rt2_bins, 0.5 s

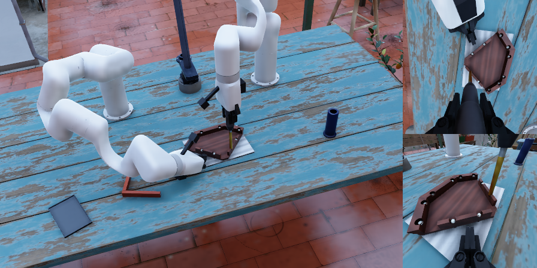R 480 -81 31, -48 71 -52, 83 56 0, 0. L 461 38 191, 1 0 -100, -98 -17 -1, 33. Camera 1536 -289 1113, -73 15 -67, 27 96 -7

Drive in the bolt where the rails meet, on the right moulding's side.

0 128 128 128 128 128 128 255 128 128 127 128 128 128 255
